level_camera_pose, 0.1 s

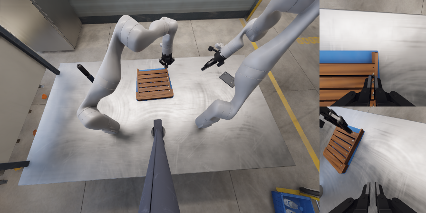R 338 639 559, -49 87 -1, 72 41 57, 10. L 55 707 640, 2 100 -1, 99 -2 11, 4. Camera 800, 0 93 36, 100 0 0
R585660390451587499572541557010 L514677410502600499599498511004

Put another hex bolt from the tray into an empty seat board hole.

R595663392459591499584539537010 L514680411500600499599500511000
